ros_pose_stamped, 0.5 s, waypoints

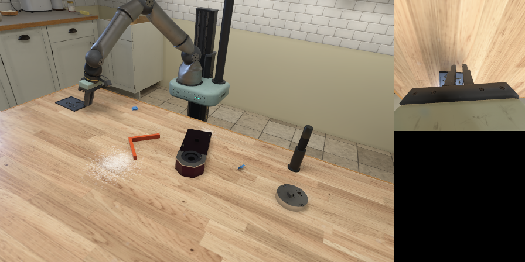R 589 -254 55, 13 -23 -96, 98 19 8, 15. Base. Camera 1335 671 617, -77 -35 -53, -46 89 8
pose: {position: {x: 0.5894, y: -0.2536, z: 0.0547}, orientation: {x: 0.633, y: 0.762, z: -0.048, w: 0.124}}
gripper: {position: 0.0149}
base: {forward: 0.0000, left: 0.0000, turn_left: 0.000}

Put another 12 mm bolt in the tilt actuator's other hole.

pose: {position: {x: 0.6046, y: -0.3563, z: 0.0465}, orientation: {x: 0.669, y: 0.742, z: 0.022, w: 0.053}}
